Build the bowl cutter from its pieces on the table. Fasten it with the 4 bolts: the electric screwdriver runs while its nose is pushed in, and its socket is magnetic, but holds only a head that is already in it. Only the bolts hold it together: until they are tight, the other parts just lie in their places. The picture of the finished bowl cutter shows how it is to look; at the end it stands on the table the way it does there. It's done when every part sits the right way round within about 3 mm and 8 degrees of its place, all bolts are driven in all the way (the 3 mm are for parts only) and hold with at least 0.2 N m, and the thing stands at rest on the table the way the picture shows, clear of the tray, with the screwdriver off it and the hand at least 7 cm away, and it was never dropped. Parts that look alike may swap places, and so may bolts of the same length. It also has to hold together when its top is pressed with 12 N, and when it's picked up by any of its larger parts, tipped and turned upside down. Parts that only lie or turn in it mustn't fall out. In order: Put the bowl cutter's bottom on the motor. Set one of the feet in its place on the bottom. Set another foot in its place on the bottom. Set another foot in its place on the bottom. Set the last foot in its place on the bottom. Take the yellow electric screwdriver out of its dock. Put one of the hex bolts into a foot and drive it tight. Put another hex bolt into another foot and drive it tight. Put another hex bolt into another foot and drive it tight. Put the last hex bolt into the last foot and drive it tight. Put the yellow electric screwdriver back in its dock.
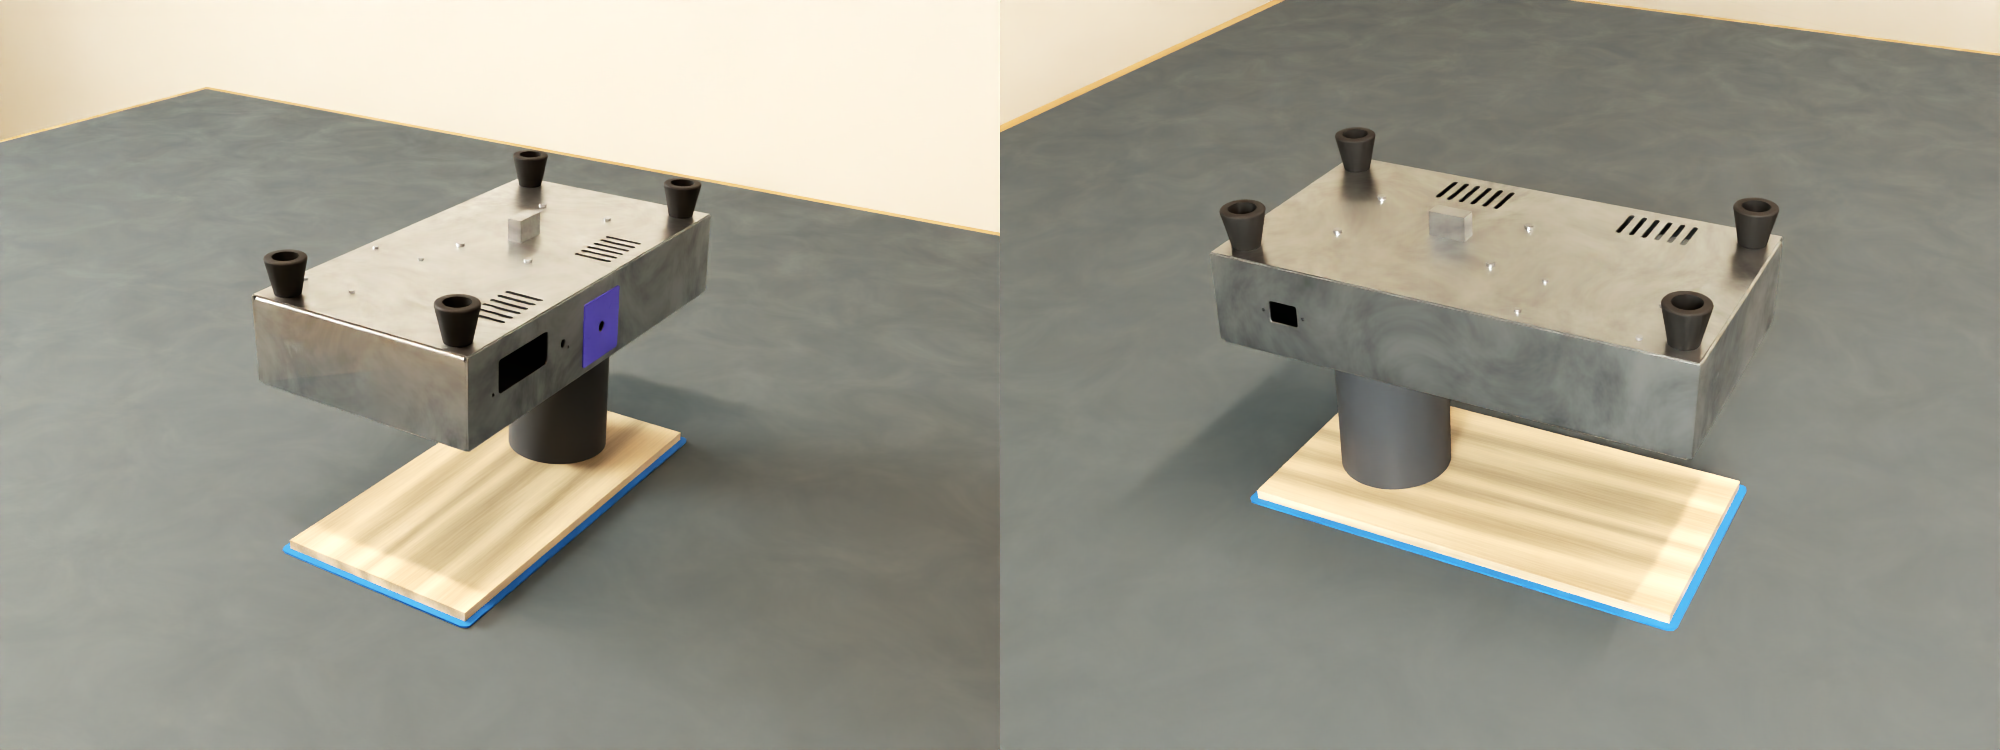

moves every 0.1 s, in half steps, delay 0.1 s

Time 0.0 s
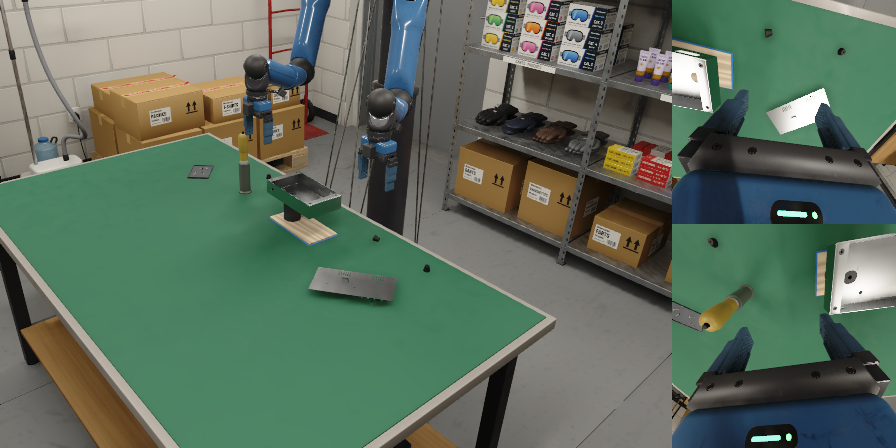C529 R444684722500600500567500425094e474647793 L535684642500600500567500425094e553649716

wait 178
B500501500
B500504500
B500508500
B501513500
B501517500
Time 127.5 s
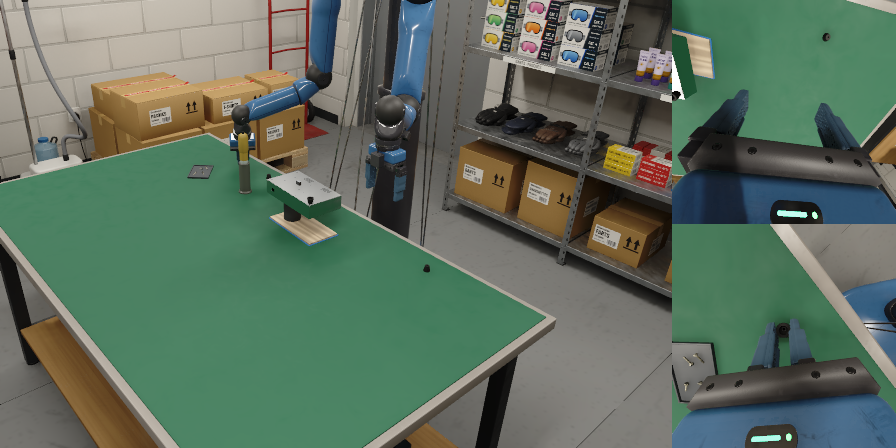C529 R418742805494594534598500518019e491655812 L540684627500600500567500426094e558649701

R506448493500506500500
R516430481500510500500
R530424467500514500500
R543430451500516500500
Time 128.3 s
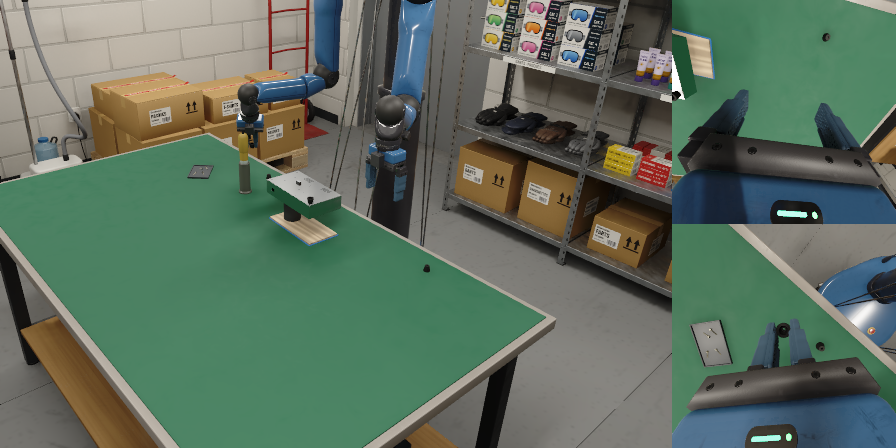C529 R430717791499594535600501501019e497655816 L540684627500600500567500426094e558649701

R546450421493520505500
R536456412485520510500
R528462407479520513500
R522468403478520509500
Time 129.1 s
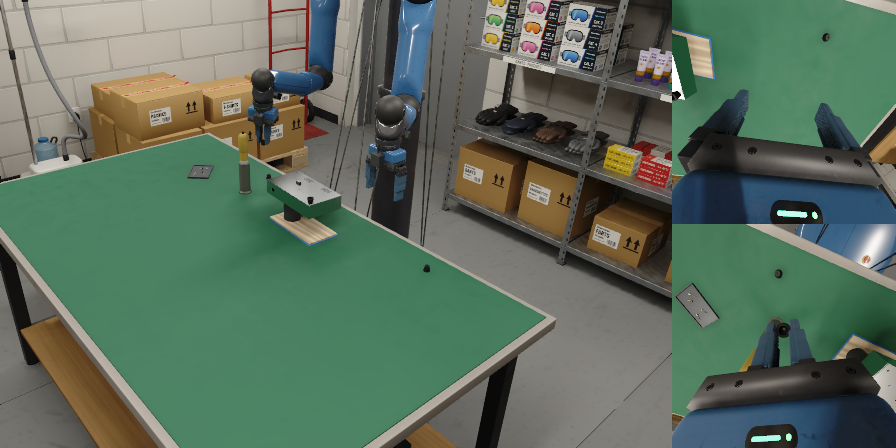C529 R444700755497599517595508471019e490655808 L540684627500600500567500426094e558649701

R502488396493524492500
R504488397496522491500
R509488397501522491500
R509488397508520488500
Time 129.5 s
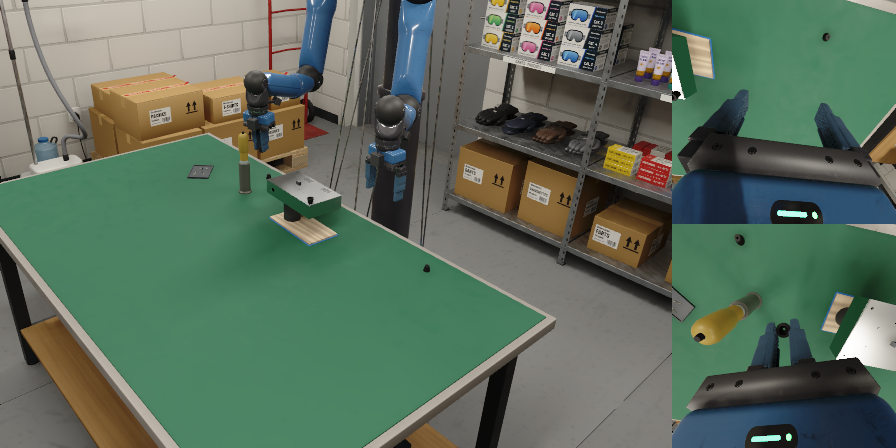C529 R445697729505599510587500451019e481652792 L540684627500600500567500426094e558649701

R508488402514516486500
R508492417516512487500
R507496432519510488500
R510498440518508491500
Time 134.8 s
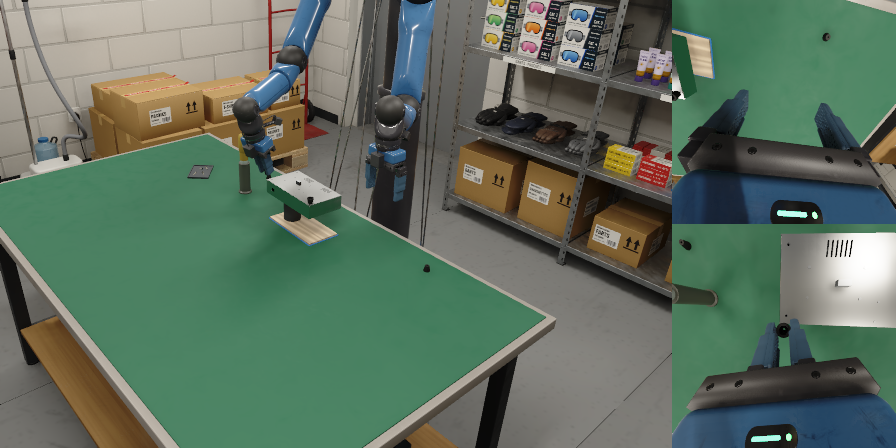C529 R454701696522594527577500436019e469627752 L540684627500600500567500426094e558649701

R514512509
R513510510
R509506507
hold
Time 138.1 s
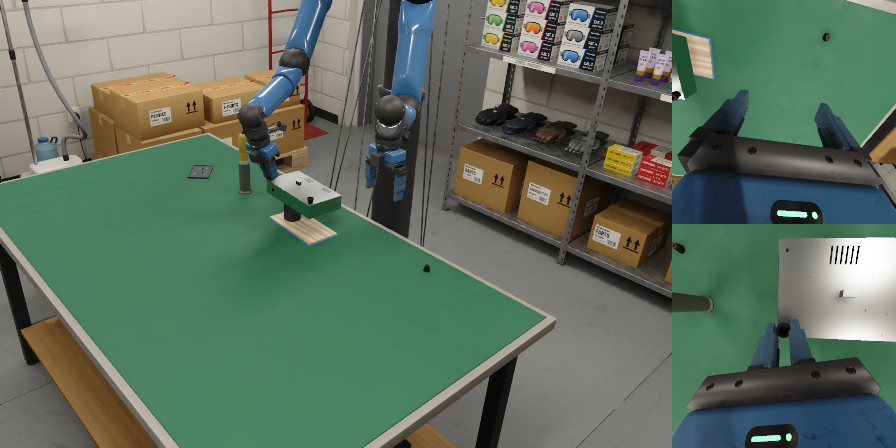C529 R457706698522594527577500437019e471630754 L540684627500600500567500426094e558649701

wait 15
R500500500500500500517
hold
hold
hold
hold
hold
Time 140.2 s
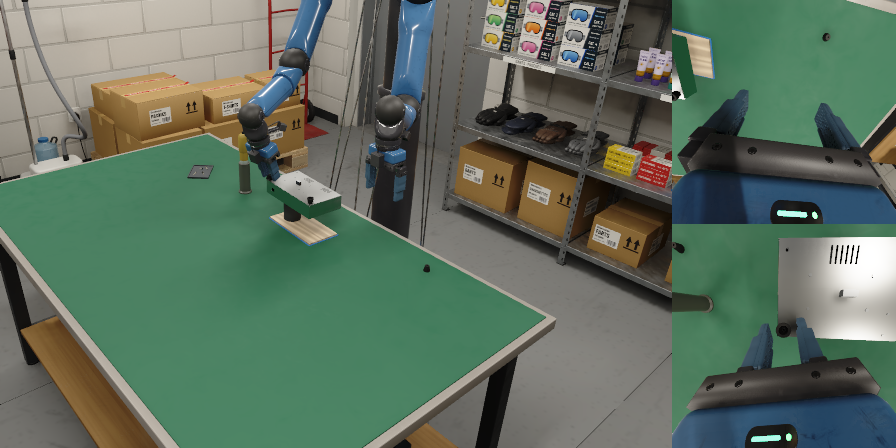C529 R457707698522594527577500437035e471630754 L540684627500600500567500426094e558649701

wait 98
R499494496489502504500
R495488493475502512500
R492470490467506520500
R490448487462512524500
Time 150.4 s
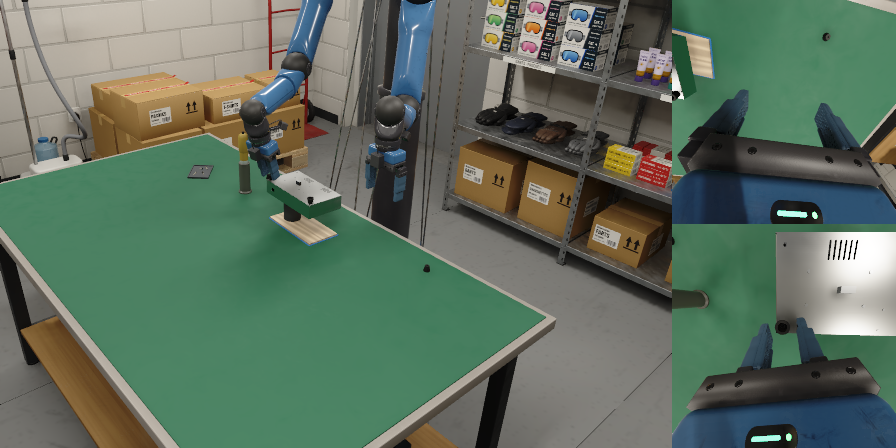C529 R456705697518597518577498436036e474636761 L540684627500600500567500426094e558649701

R490434485460518525500
R486422482462526524500
R486424493468532522500
R489464532479540517500
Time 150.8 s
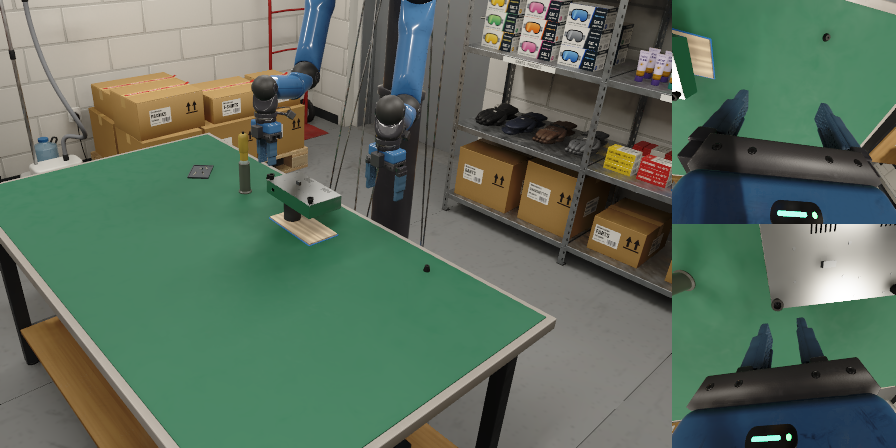C529 R453691694500599487568491427036e480646775 L540684628500600500567500426094e558649701

R493506569488544513500
R495532584497546510500
R496542586501548508500
R496548588503550507500
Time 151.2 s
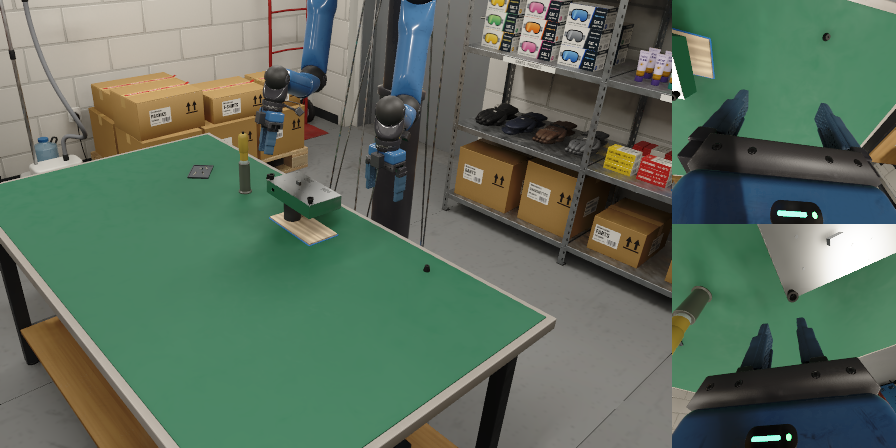C529 R451690706484597480542489410036e486652791 L540684627500600500567500426094e558649701

R496550588504548509500
R496548586504548511500
R496546586504546511500
R497546585503544514500
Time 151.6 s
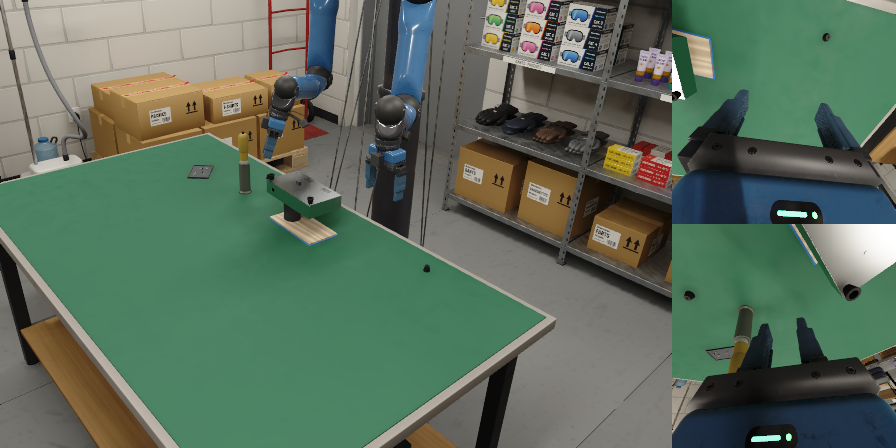C529 R450700725471595491506492400036e491655806 L540684627500600500567500426094e558649701

R496546588504542516500
R495546590504540516500
R496546588504538516500
R497546585507534517500
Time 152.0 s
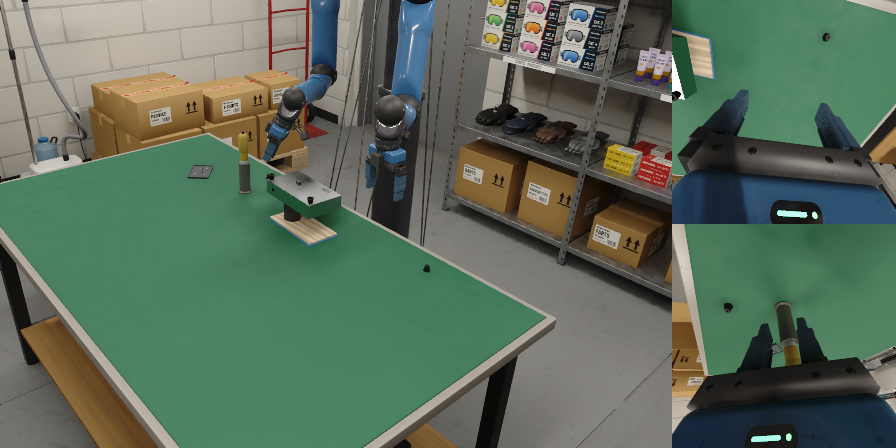C529 R449711745460591505474494404036e495655819 L540684627500600500567500426094e558649701

R499546584507530517500
R498548582509528516500
R498548576510524513500
R499548561513518510500
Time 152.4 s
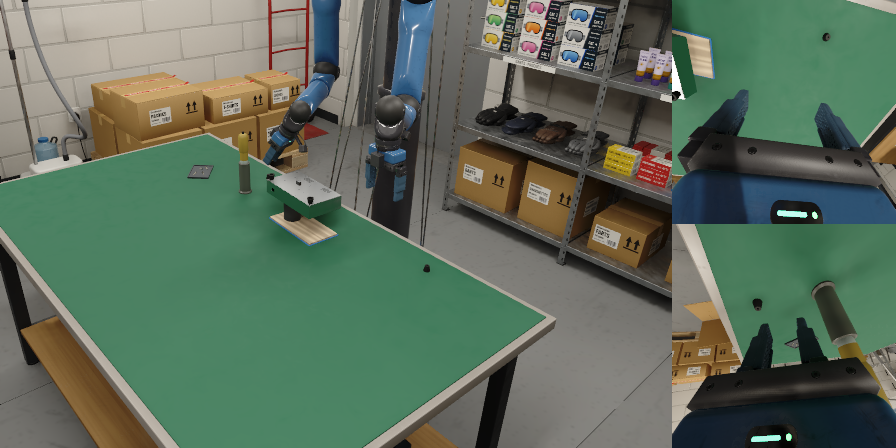C529 R448722764452585520452494412036e497654827 L540684627500600500567500426094e558649701

R500546543514512507500
R500538522512506504500
R501528508509504501500
hold
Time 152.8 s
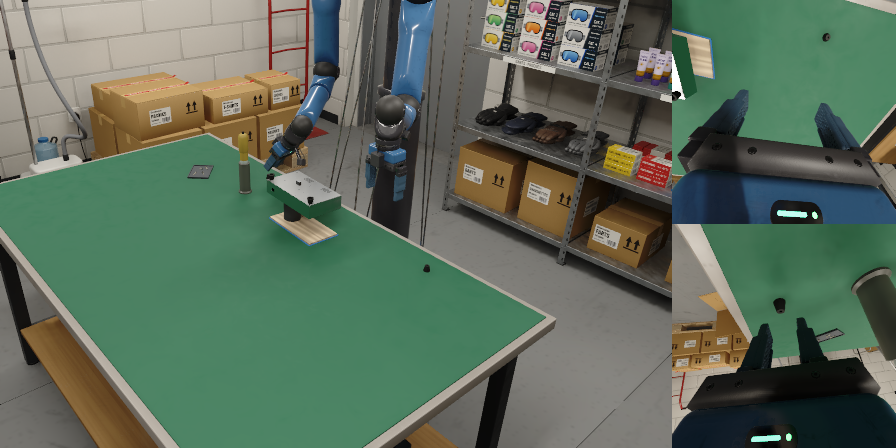C529 R448732774449579533444498417036e497654826 L540684627500600500567500426094e558649701

R500502500
R501500502
hold
hold
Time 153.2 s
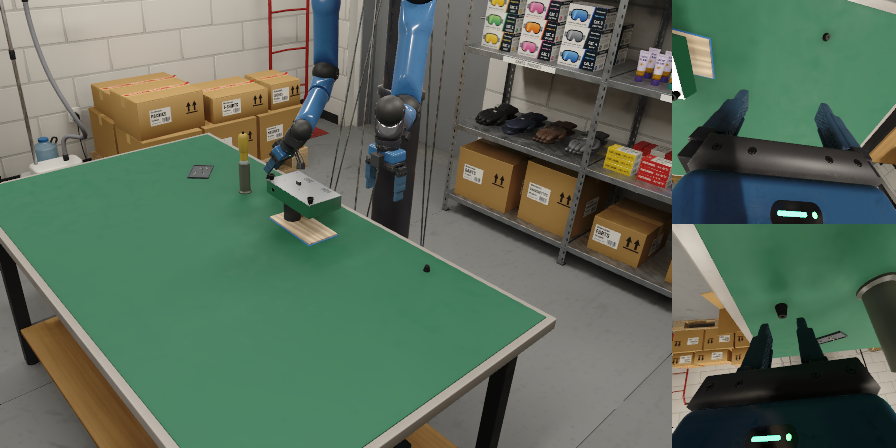C529 R448733775449579535443500418036e496655824 L540684627500600500567500426094e558649701

hold
hold
hold
hold
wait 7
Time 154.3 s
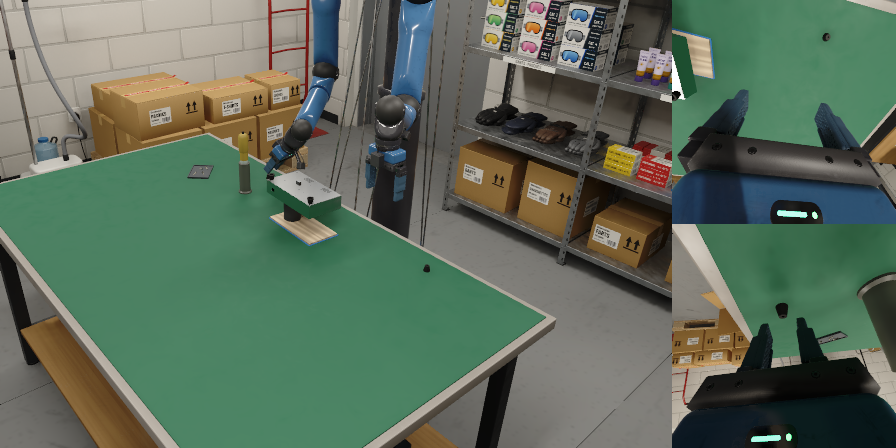C529 R448733775450579535443500418036e496655825 L540684627500600500567500426094e558649701

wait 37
R498504501
R497512503
R495518504
R493522505
R494522507
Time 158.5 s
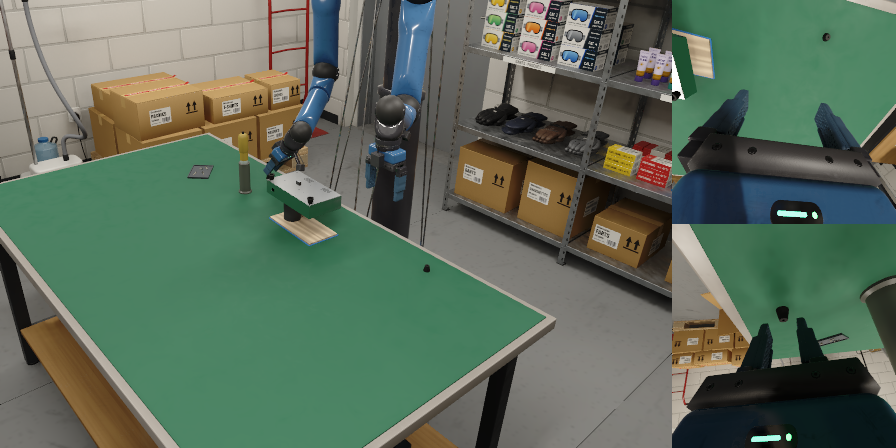C529 R447736775450579535443500418036e496655824 L540684627500600500567500426094e558649701

R496518506
R497514503
R496512501
R498506501
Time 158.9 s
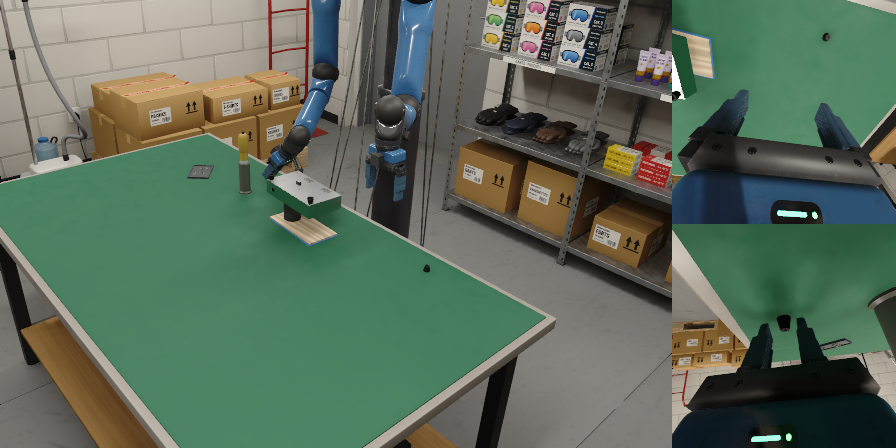C529 R446740776450579535443500418036e496655822 L540684627500600500567500426094e558649701

hold
R500500500500500500497
R500500500
hold
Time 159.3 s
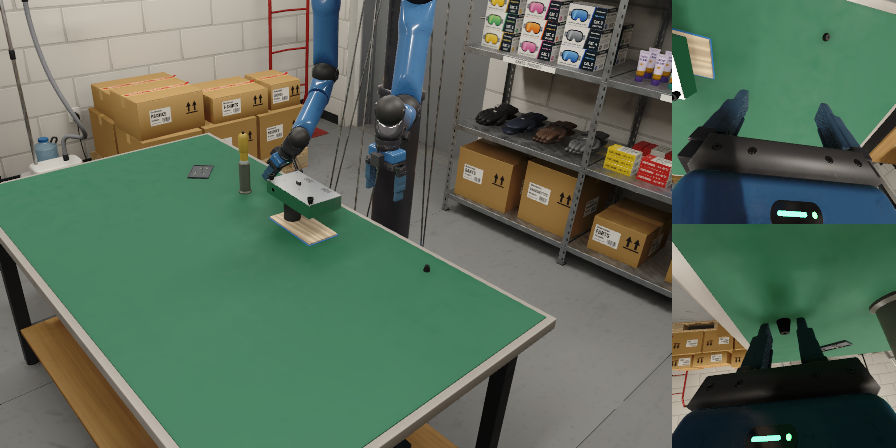C529 R446741776450579535443500418036e496655822 L540684627500600500567500426094e558649701

hold
R500500500500500500497
hold
R500498500500500500497
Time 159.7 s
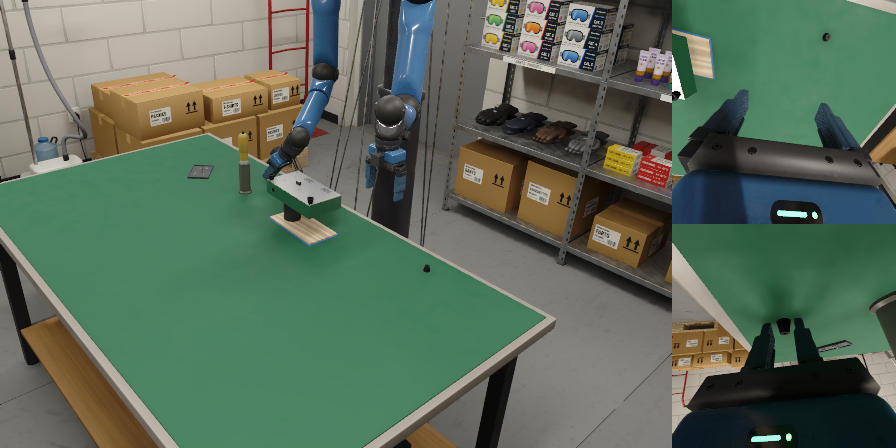C529 R446741776450579535443500418030e496655822 L540684627500600500567500426094e558649701

hold
R501500502500500500497
hold
R500500500500500500497
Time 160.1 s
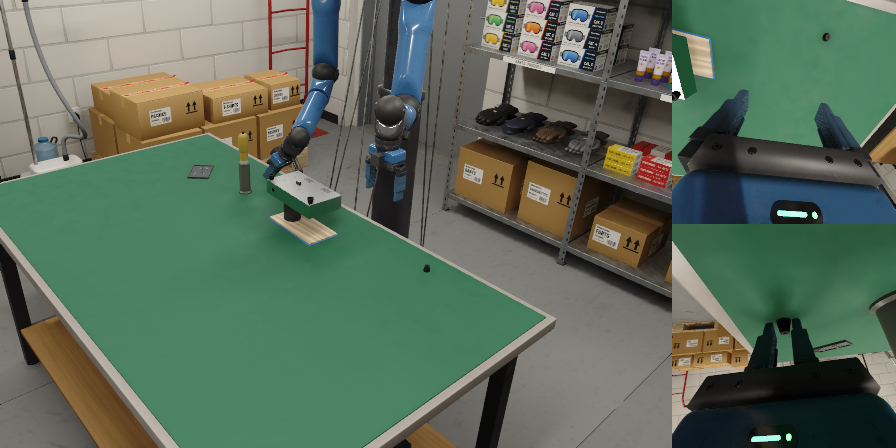C529 R446741776450579535443500418024e496655822 L540684627500600500567500426094e558649701

hold
R500500500500500500497
hold
R500500500500500500497
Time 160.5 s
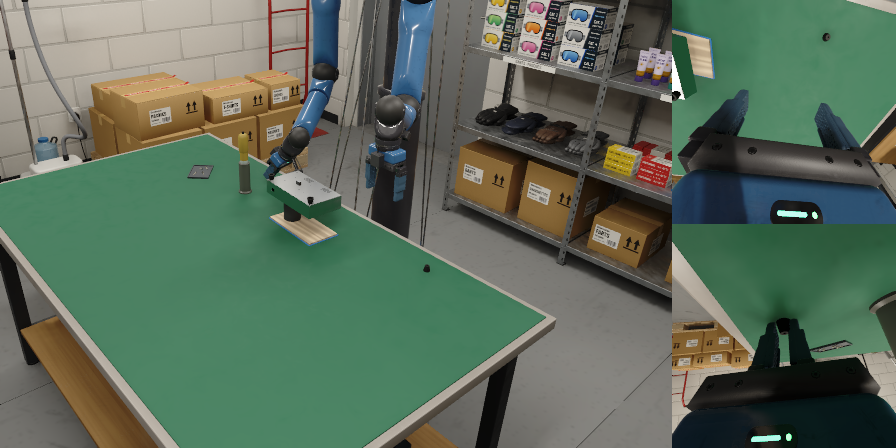C529 R446741776450579535443500418018e496655822 L540684627500600500567500426094e558649701

hold
R500500500500500500497
hold
R500500500500500500497
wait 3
R500500500500500500497
hold
hold
R500496500499500498500
R500488500496498495500
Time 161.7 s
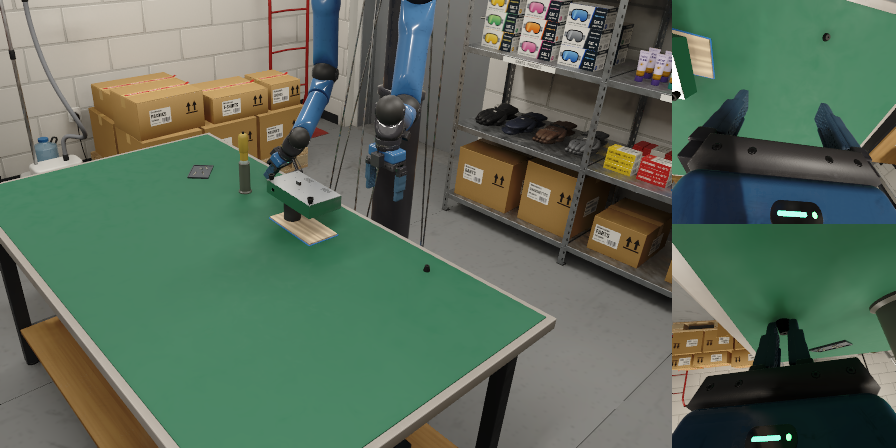C529 R446741776449579535443500418016e496655822 L540684627500600500567500426094e558649701

R500484500490500487500
R500486500483500473500
R501490502474500461500
R501494504465500451500
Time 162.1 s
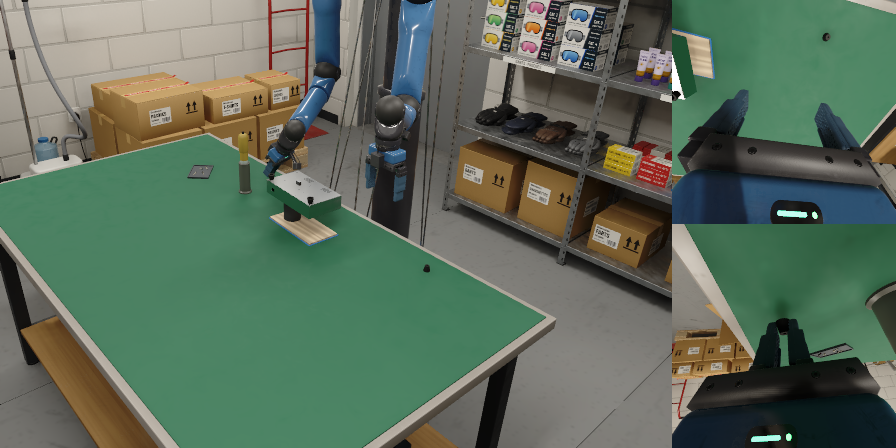C529 R446738776459587529443501418016e499654826 L540684627500600500567500426094e558649701

R501496502461500447500
R500496500460500443500
R499498498457500442500
R501502497458500444500
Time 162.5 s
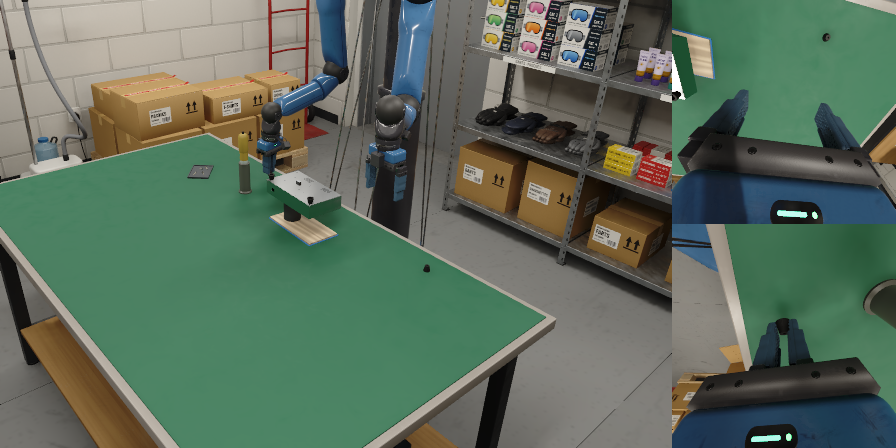C529 R446738777493600506443501418016e506654823 L540684628500600500567500426094e558649701

R499504498461500445500
R497506499465500449497
R498506501470500458500
R499508503480500471500
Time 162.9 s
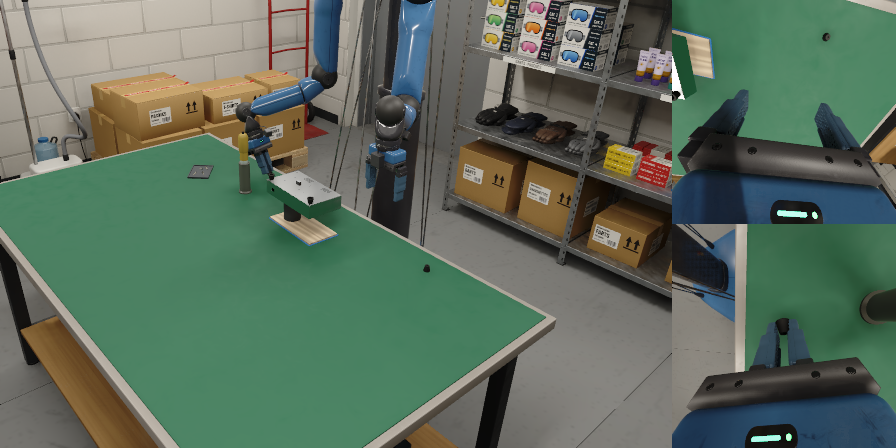C529 R446738776540587472443500418016e493655813 L540684627500600500567500426094e558649701

R501508502489500483500
R502510499
R502510499499500498520
hold
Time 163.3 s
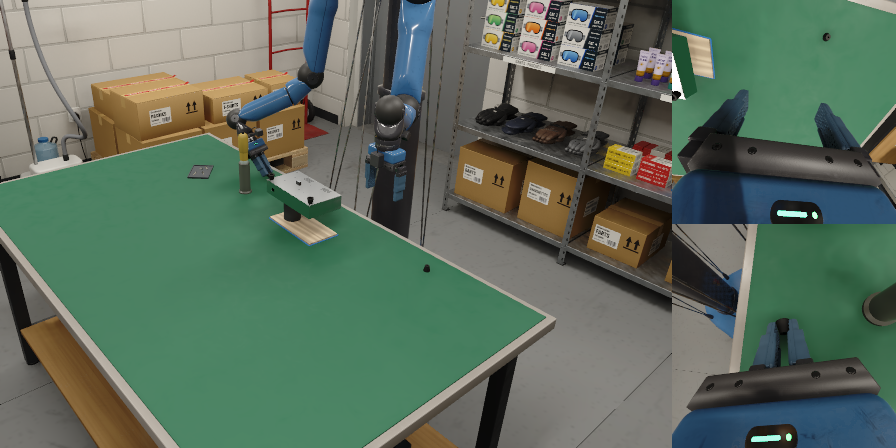C529 R446740776552577463443500418016e483655811 L540684627500600500567500426094e558649701

hold
hold
hold
hold
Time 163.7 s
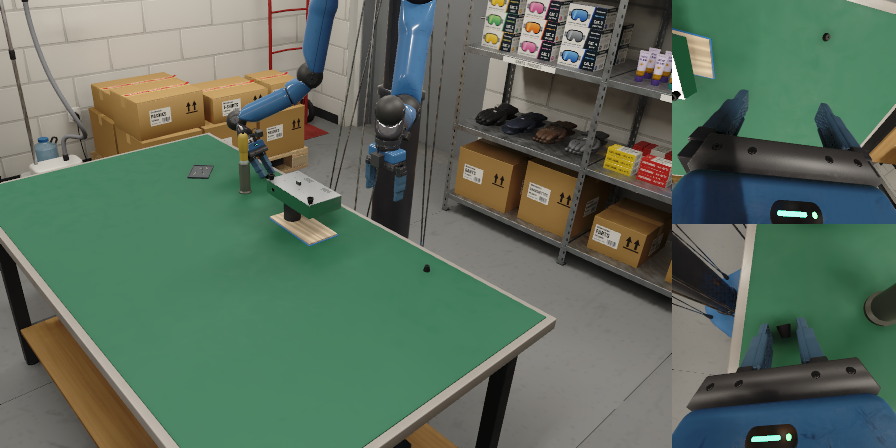C529 R446741776553577463443500418036e482655811 L540684627500600500567500426094e558649701

R500500500
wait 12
R499496503510498509500
R498490505520496518500
R498484505532498526500
